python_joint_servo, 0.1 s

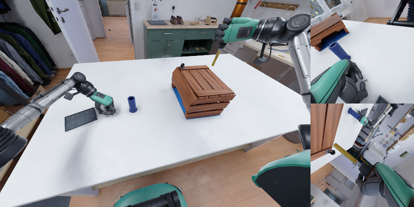R joints 39 62 6 91 108 -59 -131, 621 -416 1131, 99 1 -11, -3 99 -14, 0, tips 35 64 102, 20 38 67, 5 36 67, -9 33 63, -22 31 60. L joints 75 23 -66 46 102 -91 -82, 554 137 764, -21 5 -98, 23 97 0, 0, tips 17 -36 106, 19 -59 108, 6 -43 74, -10 -40 66, -22 -39 60. Torso joints 199. Base. Head -14 37. Camera 162 -21 1245, 65 -19 -74, -23 -97 4
right.servo_j([0.688, 1.078, 0.102, 1.584, 1.889, -1.023, -2.291])
right.gripper.move(0.000)
right.move_thumb(0.035, 0.064, 0.102)
right.move_index(0.020, 0.038, 0.067)
right.move_middle(0.005, 0.036, 0.067)
right.move_ring(-0.009, 0.033, 0.063)
right.move_little(-0.022, 0.031, 0.060)
left.servo_j([1.309, 0.396, -1.153, 0.796, 1.782, -1.586, -1.428])
left.gripper.move(0.000)
left.move_thumb(0.017, -0.036, 0.106)
left.move_index(0.019, -0.059, 0.108)
left.move_middle(0.006, -0.043, 0.074)
left.move_ring(-0.010, -0.040, 0.066)
left.move_little(-0.022, -0.039, 0.060)
torso.move(0.199)
base.move(0.000, 0.000, 0.000)
head.move(-0.240, 0.652)

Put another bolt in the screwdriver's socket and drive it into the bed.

right.servo_j([0.694, 1.085, 0.095, 1.585, 1.885, -1.025, -2.280])
right.move_thumb(0.034, 0.065, 0.102)
right.move_index(0.021, 0.046, 0.057)
right.move_middle(0.005, 0.046, 0.060)
right.move_ring(-0.011, 0.043, 0.054)
right.move_little(-0.023, 0.041, 0.046)
left.servo_j([1.300, 0.396, -1.152, 0.791, 1.781, -1.580, -1.431])
left.move_little(-0.021, -0.039, 0.060)
